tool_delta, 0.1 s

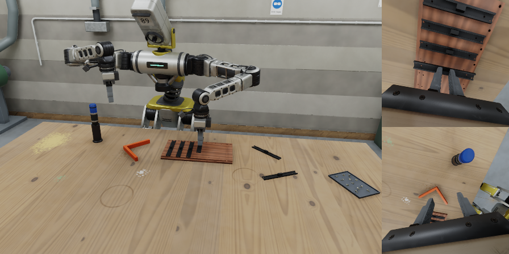R -354 384 1193, 0 100 0, -32 0 95, 56. L 46 567 1126, 0 100 0, 13 0 99, 17. Base. Camera 623, 0 40 91, 100 -1 0

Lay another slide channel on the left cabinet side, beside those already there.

R536534501500500498500 L500500500500500500483 B500500500
